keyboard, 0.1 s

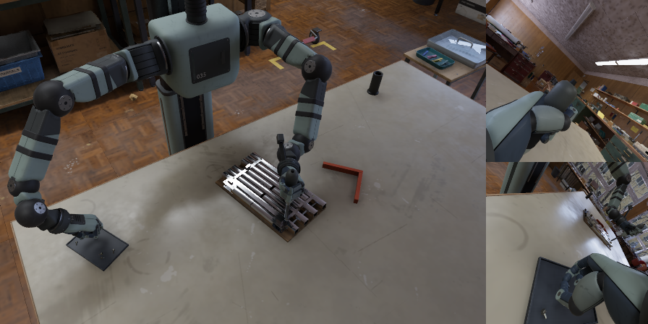R -421 925 612, 0 100 0, 91 0 41, 0, tips 15 34 90, 16 44 91, 5 37 54, -9 36 48. L 97 756 627, -67 -11 -74, -74 10 66, 0, tips 31 -55 85, 16 -28 62, 5 -27 61, -7 -24 58. Base. Camera 939, 1 71 70, 100 -1 0

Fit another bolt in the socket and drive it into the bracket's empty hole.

L> thumb 1 1 0 middle 0 0 1
